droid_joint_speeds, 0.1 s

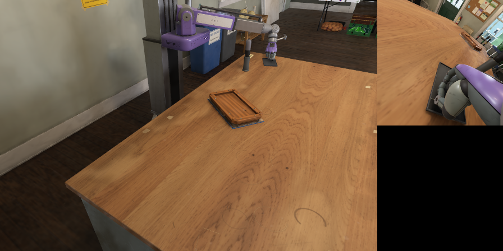R joints -41 78 191 -35 -91 121, 613 334 1, 10 4 -99, 27 -96 -1, 0, tips 18 43 102, 20 54 102, 7 32 71, -8 28 65, -17 31 57. Torso joints 595. Base. Camera 1141 -1509 698, -48 66 -58, 82 57 -2

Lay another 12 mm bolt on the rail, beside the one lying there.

[0.01, 0.02, 0.006, 0.00, -0.01, -0.02, 1.00, 0.000, 0.000, 0.000, 0.000, 0.000, 0.000, 0.000, 0.013, 0.014, 0.000, 0.000, 0.000, 0.000, 0.000, 0.000, 0.000, 0.000, 0.000, 0.00]
